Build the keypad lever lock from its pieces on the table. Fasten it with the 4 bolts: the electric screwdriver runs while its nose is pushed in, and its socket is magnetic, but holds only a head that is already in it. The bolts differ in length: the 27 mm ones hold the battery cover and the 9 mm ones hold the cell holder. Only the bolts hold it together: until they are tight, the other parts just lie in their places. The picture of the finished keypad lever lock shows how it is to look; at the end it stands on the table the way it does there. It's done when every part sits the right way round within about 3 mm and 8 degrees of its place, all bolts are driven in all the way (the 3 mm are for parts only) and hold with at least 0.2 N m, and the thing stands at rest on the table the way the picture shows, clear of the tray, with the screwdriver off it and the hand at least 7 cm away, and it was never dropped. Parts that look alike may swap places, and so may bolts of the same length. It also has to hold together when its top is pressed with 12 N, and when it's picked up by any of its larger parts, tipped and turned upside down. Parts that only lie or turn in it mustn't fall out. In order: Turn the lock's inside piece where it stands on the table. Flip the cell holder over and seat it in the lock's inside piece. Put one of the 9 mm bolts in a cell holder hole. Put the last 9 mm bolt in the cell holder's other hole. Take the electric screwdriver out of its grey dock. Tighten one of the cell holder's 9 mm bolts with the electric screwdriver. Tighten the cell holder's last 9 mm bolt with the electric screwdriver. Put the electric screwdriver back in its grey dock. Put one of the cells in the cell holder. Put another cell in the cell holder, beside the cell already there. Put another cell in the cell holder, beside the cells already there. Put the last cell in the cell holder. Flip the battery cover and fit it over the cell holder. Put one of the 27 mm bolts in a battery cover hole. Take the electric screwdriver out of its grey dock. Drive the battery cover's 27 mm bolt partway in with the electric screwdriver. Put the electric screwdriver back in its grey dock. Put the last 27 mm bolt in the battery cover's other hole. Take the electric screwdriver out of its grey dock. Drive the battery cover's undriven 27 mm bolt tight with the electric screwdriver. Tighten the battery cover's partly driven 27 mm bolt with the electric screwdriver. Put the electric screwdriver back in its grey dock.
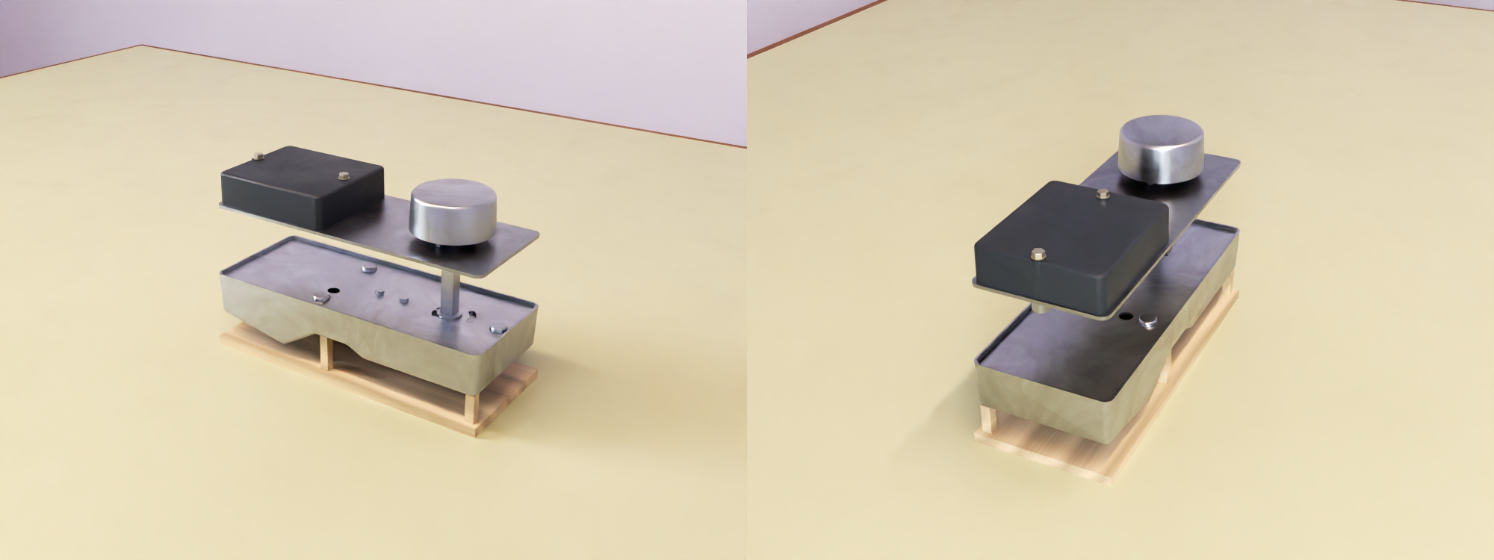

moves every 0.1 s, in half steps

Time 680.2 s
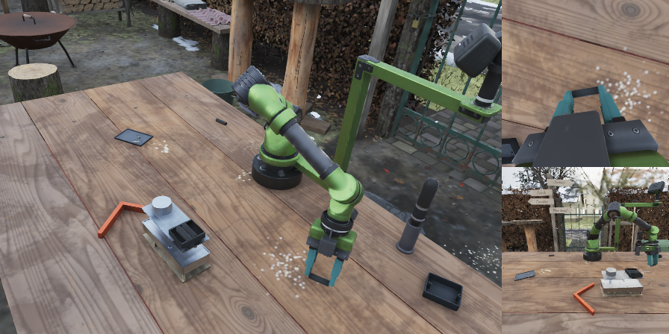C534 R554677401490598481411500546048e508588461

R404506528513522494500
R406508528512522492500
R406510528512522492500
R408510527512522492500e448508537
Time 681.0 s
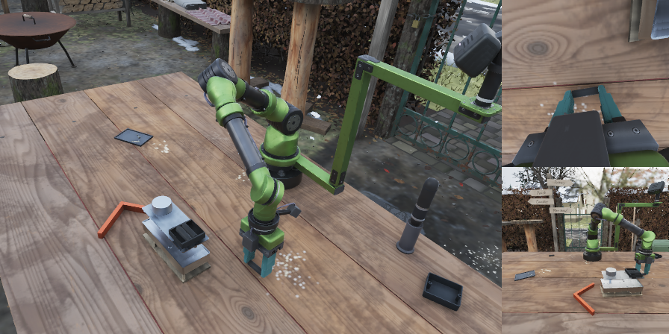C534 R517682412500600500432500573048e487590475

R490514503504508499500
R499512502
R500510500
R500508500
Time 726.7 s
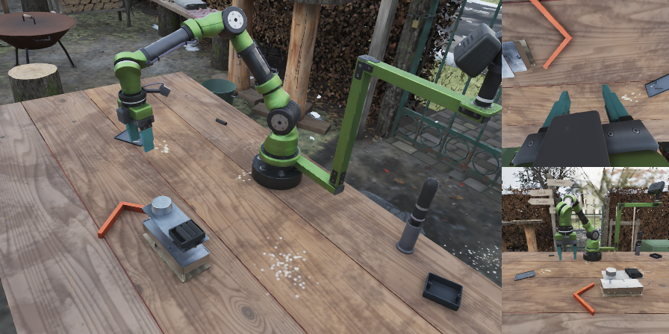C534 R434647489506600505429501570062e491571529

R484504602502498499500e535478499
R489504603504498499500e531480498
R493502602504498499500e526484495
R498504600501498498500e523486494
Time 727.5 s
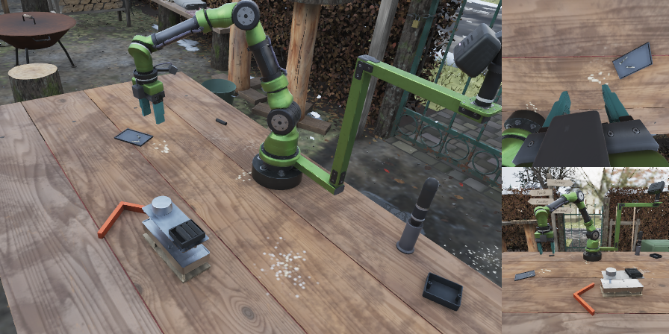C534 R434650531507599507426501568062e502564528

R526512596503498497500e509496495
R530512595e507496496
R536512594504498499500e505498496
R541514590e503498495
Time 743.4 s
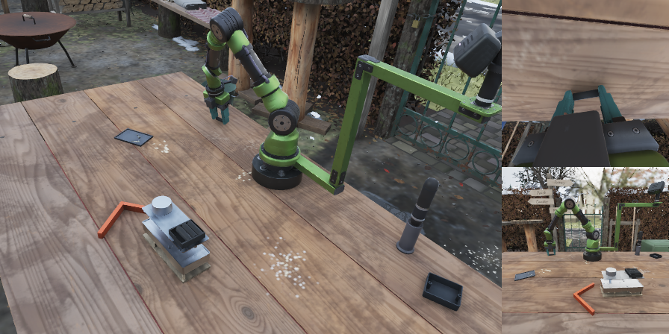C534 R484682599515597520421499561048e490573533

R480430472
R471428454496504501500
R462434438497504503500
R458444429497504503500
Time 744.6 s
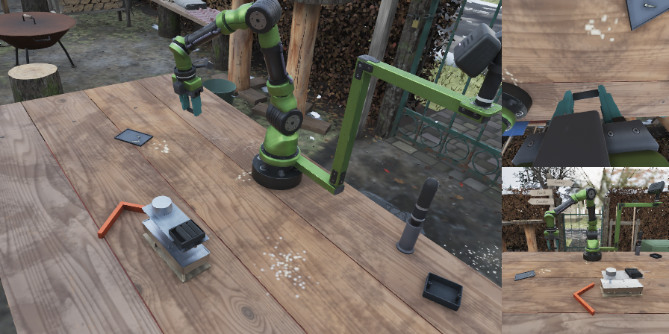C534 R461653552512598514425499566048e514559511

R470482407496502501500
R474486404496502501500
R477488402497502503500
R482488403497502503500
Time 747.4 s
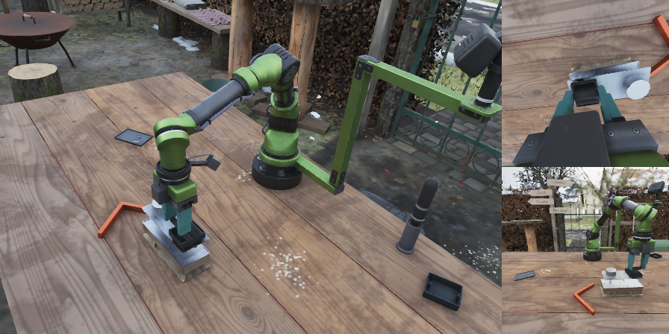C534 R471653412501600501435500576048e522576467

R501506498498500501500
hold
R500500500
hold
hold
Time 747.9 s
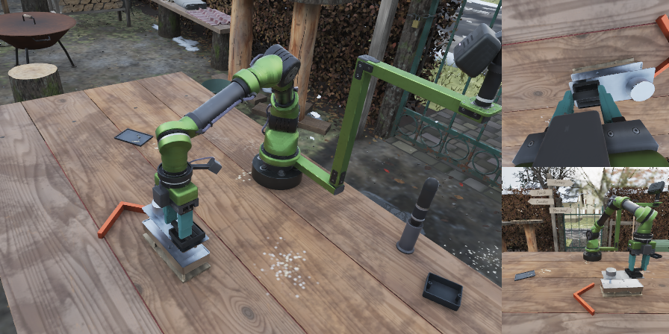C534 R471653412501600500435500576048e522576466

hold
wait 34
R500502500498500499500
R498508499492500494500
R495514497489500491500
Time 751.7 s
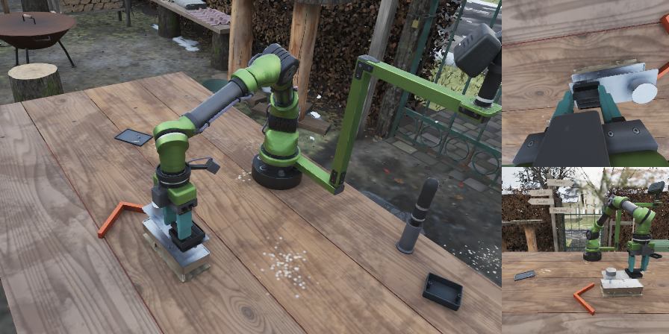C534 R471655411504600496435505576048e522576467

R498516499492500492500
R498514501
R499510502501500502500
R497508503505500505500
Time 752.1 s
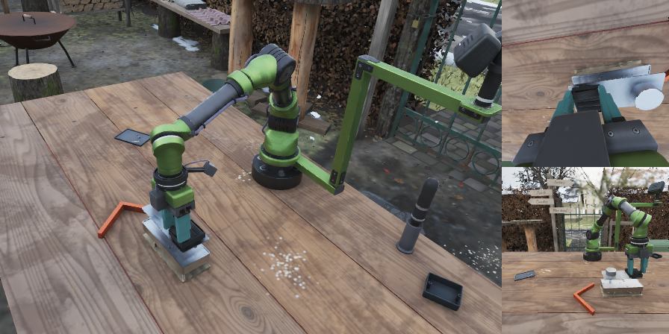C534 R470657412505600495435507575048e520576467

R499508502508500508500
R500508500508500508500
R500508500505500505500
R500506500502500501500
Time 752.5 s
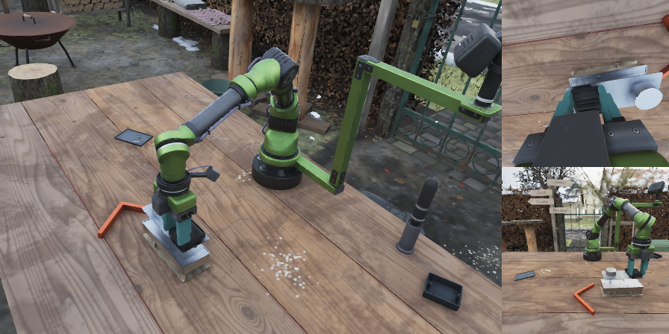C534 R470659412501600499435501576048e522578465

R500504500
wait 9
R500500500500500500514
R500500500500500500508
hold
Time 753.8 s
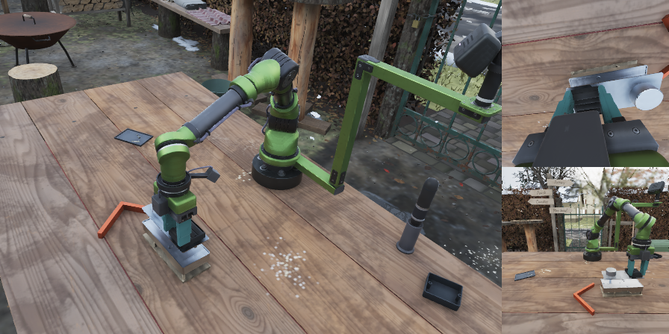C534 R470659412501600500435501576051e522578465

hold
hold
hold
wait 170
R502498499
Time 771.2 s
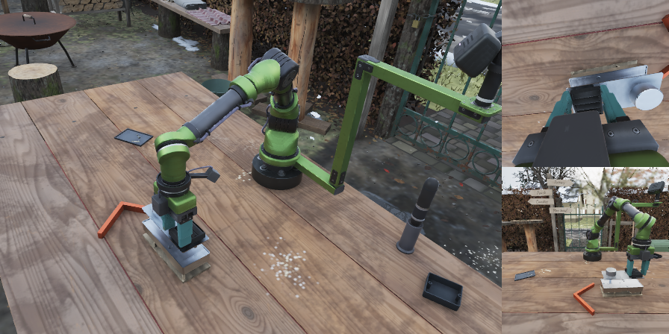C534 R470659412501600500435501576056e522578465

R504486501501504498500
R513472501505510495500
R542468501508518492500
R575474500511524487505
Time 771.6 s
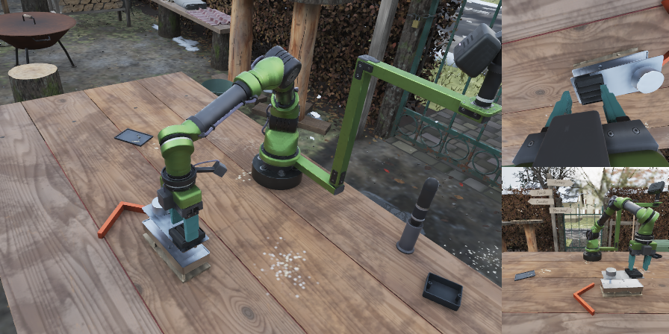C534 R477654412506600504442500582056e523577466

R595482499510526485500
R605488498510526485507e543488507
R609492497508524485500
R609496495506522486503e526482518
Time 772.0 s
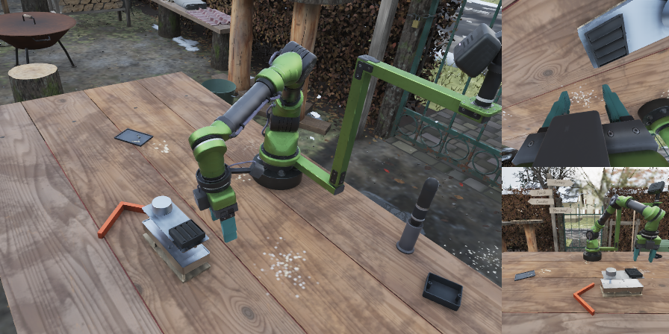C534 R500651411518598508459500591066e532574467

R609498495505522486500e509478526
R607498496505522486504e507480525
R606500494504520484500e506484521
R606502494505518486503e503488518
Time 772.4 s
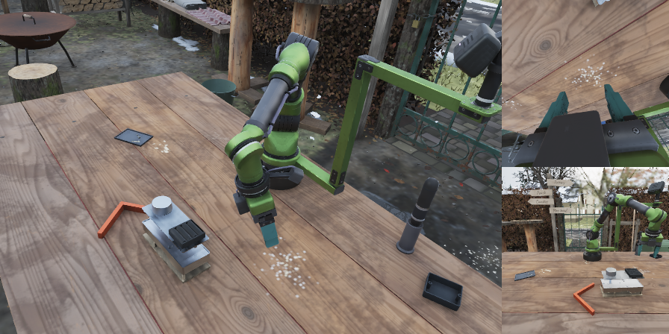C534 R523651410529595508474500596073e534570473

R609502495505520486500e503488518
R609502495503520487504e504490515
R606504494500520485500
R606506494500520485503e506494509
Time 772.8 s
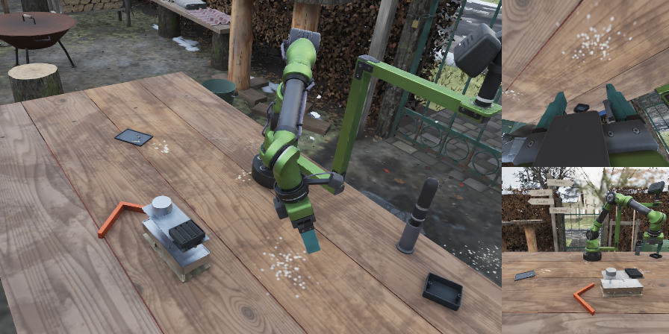C534 R547652409540592505489500599080e535568476

R608506493501518487500e500496506
R606506494501518487504
R606510494500520485500e506500500
R607512496500520485503e503502497
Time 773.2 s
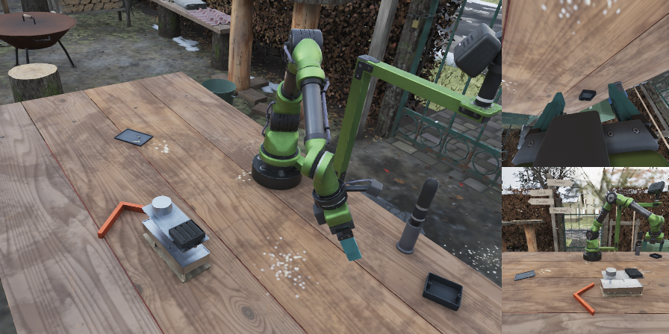C534 R571654408549587499503500600087e537567477

R604512494498520486500e502504493
R604514492498520486503
R603516490498520486500e510510483
R606518492496520486500e507514479
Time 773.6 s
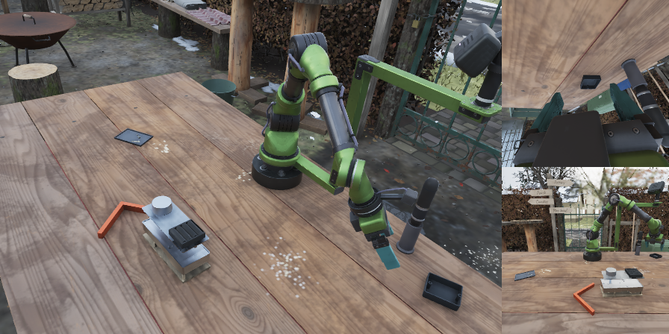C534 R594657406556582490518499598090e539569475

R603522490496520486500e508518475
R601524491496522486500e510524468
R601528489496522485500e508530462
R597534490493524483500
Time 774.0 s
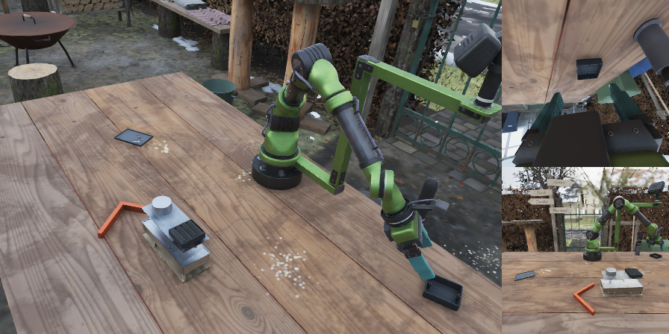C534 R616663404562575479533499594090e541574468

R586540489491524484500
R570548491492524486500
R546544494493520489500
R519536495496514493500
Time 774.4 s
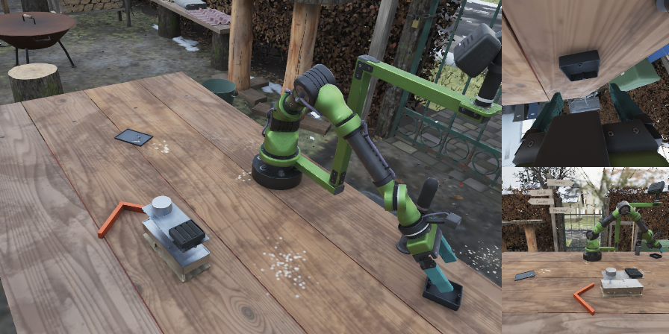C534 R629672403565568465548499588090e543583458

R505520496496506495500
hold
hold
hold
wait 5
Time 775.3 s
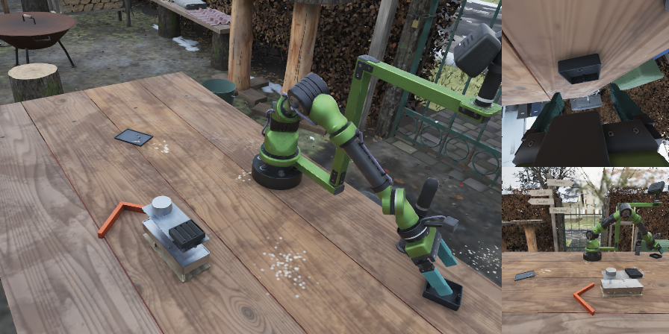C534 R630674403565567464549499587090e540587455

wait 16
R500504500
R500518500
R499530498
R501536498
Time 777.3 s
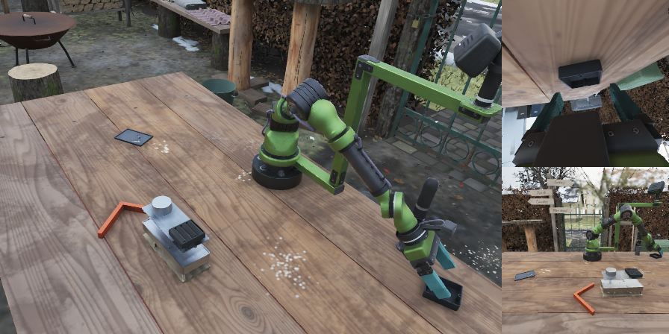C534 R630677403565567464549499587090e539591453

R499536498
R500530500
R500520500
R500512500
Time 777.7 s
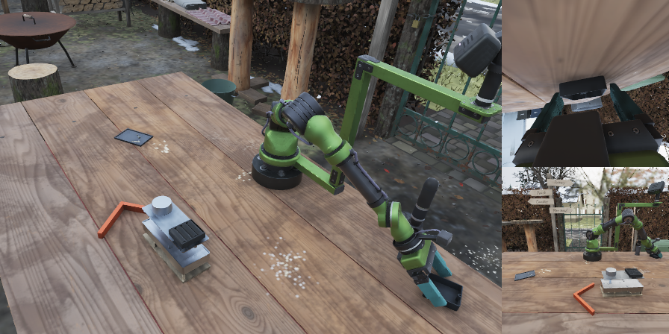C534 R630684403565567464549499587090e537597449

hold
R500500500
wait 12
R500500500500500500460
R500500500500500500460
R500500500500500500460
hold
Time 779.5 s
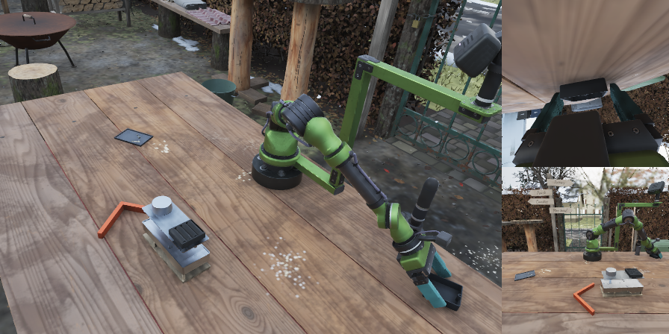C534 R630684403565567464549499587089e537597448

hold
R500500500500500500460
R500500500500500500490
R500500500500500500490
R500500500500500500490
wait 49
R500492500500496500500
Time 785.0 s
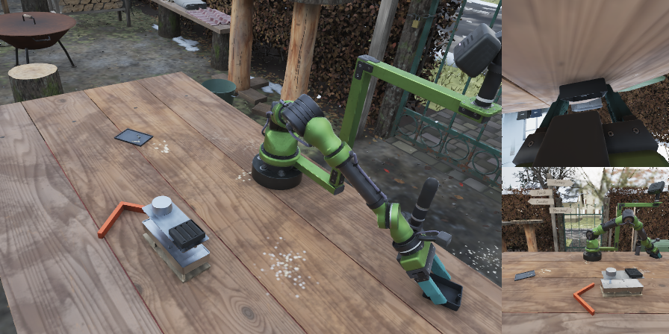C534 R630684403565567464549499587069e537597448

R498478501500492500500
R490472501500482500500
R481476499500470500500
R470482496501464502500
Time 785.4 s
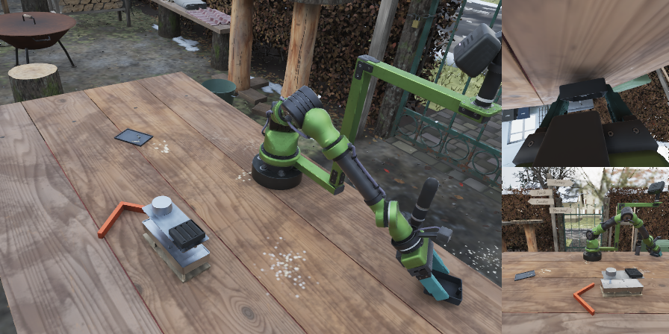C534 R628679403570566473537499593069e536593451

R459484495501462502500
R449486497501462502500
R443488497501462502500
R441488497501462504500
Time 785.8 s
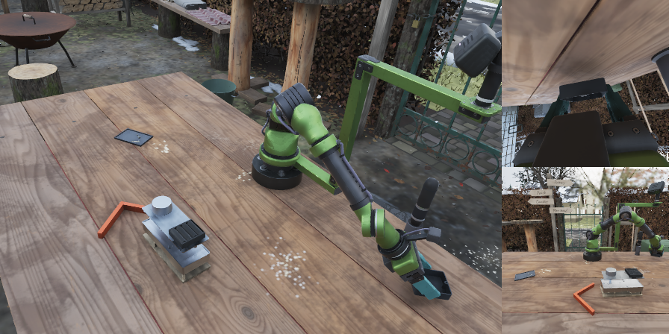C534 R617676402573568493509500600069e531592452

R437490498501464504500
R433492498501464504500
R429492499502462506500
R428494503500462508500
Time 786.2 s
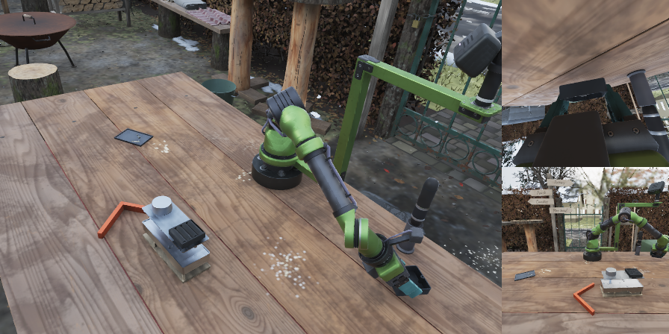C534 R603674401570570514481500598069e527595451

R428496503498464507500
R429496505498464507500
R427496507498464509500
R428498509497464511500
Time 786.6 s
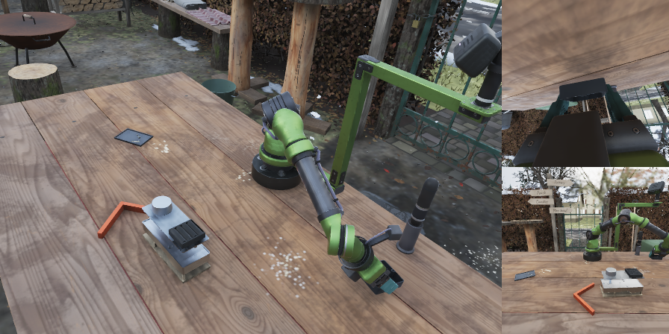C534 R589673402561574528458500591069e525597450

R428498511495464512500
R431498513492464510500
R431498513491466511500
R433500512491466511500
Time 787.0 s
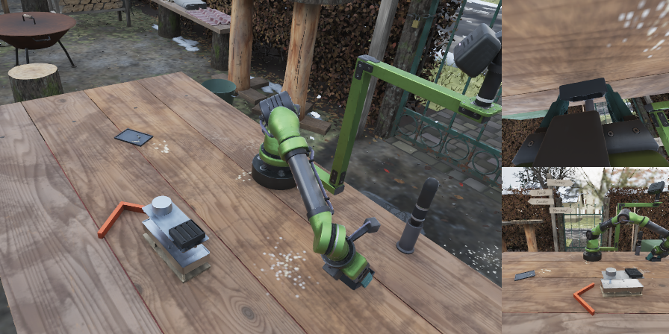C534 R573673404546580539435500576069e523596450

R435500514489466511500e488488509
R436500515487466512500
R436500515487466512500
R438502517486468510500
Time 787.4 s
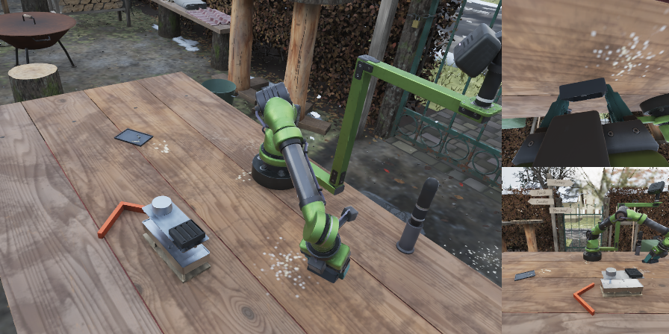C534 R558673407529587540418500557069e521592453

R441502518484468509500
R445500517482468509500
R447500517482470509500
R449502518479470508500
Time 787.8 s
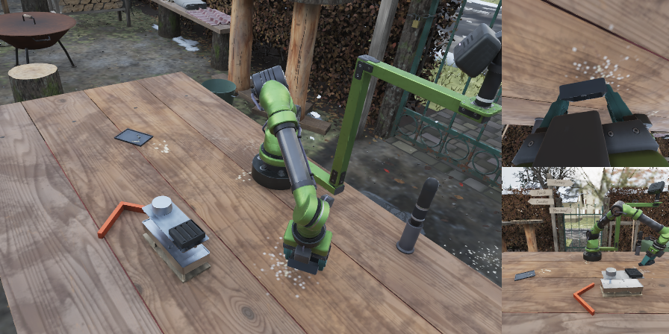C534 R544673412512594532406500533069e518584460

R451504518479470506500
R455502517479470506500
R457502518476472504500
R461502517476472502500
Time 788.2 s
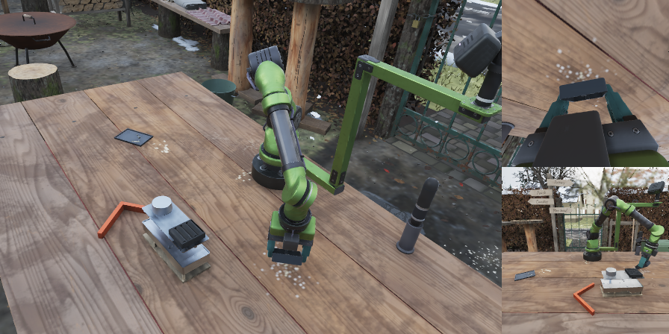C534 R534674416502599517401500511069e515576469

R463502516475472501500
R467504515475472501500
R469504515475474499500
R471502514474474497500
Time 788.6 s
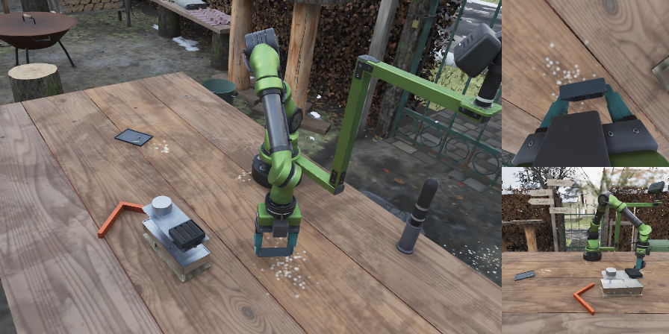C534 R527675418500600500400500492069e512570480

R473502514474474497500
R478504512474476495500
R480504512473476493500
R482502511473476491500e458500545
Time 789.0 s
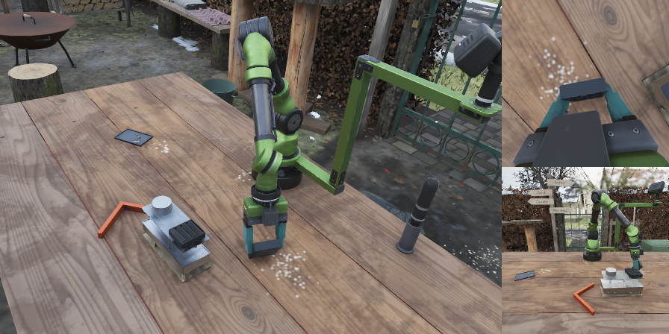C534 R521676422507597478404500471069e508566490

R484504511475476490500
R488504509474476488500
R492504508474476487500
R494504508474476487500
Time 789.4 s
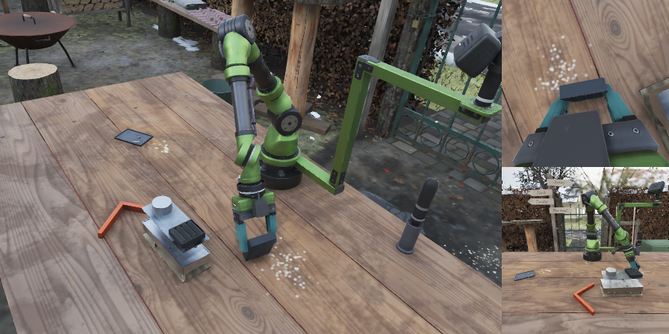C534 R518676424520590461411500454069e495570500

R495506505475478484500
R499504502477480485500
R500502500482484488500
R500502500490490492500
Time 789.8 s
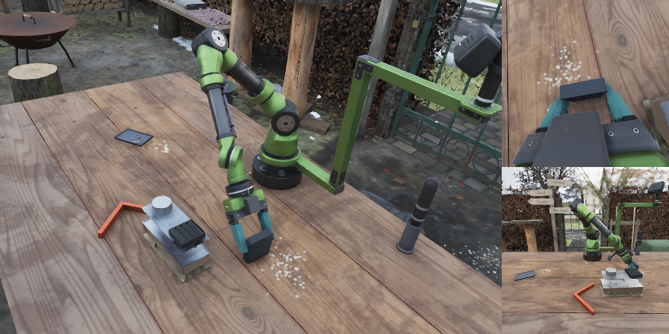C534 R518677424536580451419500441069e478582510

hold
hold
R500500500500500500500
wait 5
R500502500
